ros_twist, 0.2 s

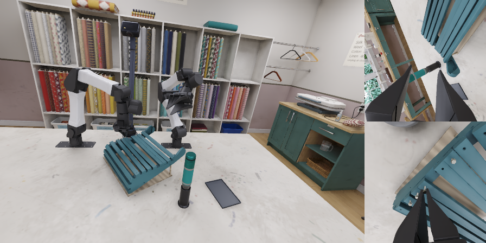R 144 -5 115, 6 0 -100, 11 99 1, 6. L 193 223 288, 68 -40 -62, -38 53 -76, 44. Camera 990 135 556, -91 18 -37, 15 98 11

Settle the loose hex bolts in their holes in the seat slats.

right_twist: {linear: {x: 0.000, y: 0.000, z: 0.000}, angular: {x: 0.00, y: 0.00, z: 0.00}}
right_gripper: {position: 0.000}
left_twist: {linear: {x: 0.000, y: 0.000, z: 0.000}, angular: {x: 0.00, y: 0.00, z: 0.00}}
left_gripper: {position: 0.044}
